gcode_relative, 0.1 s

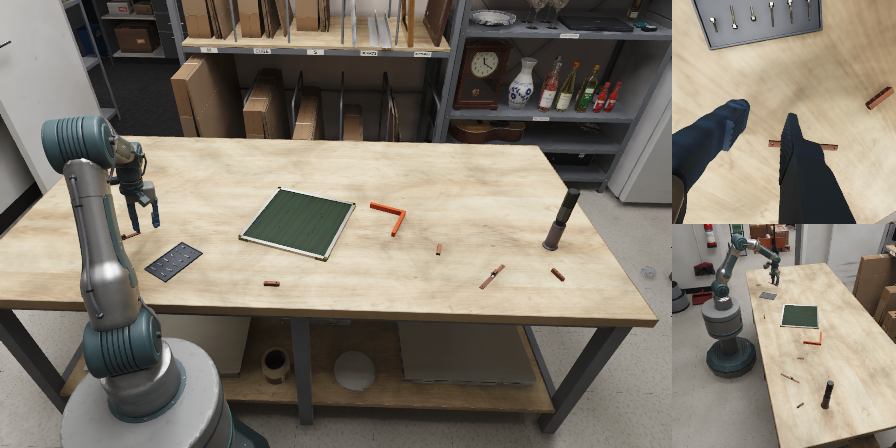R 527 194 74, -9 10 -99, -52 84 13, 39. Base. Camera -475 -443 926, 77 1 -63, 3 -100 1

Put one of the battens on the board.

G91 G1 X4.8 Y20.7 Z-2.6 A0.2 B0.1 C1.4 S39.5
